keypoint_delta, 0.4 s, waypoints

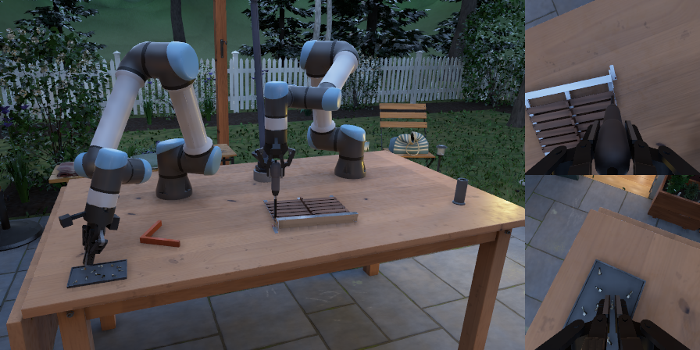R -467 559 941, -25 94 -23, -66 1 75, 6. L 48 423 1283, 1 100 -1, -100 1 2, 34. Camera 612, 0 32 95, 100 -1 0

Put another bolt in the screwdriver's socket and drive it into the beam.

R501512500503501497497501503 L500506500511499500491499501
